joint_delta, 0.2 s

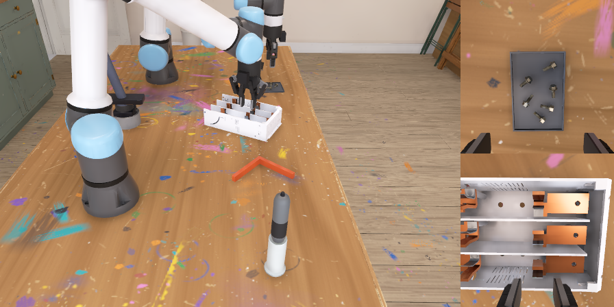R joints 28 11 113 124 89 -35, 440 -57 883, -1 1 -100, 90 -44 -1, 32. L joints -4 7 117 124 90 1, 546 317 886, 0 0 -100, -8 100 0, 85. Camera 396 -1185 1437, -1 83 -56, 100 1 0

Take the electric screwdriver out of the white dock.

R500498499498500499500 L500500501501500487460
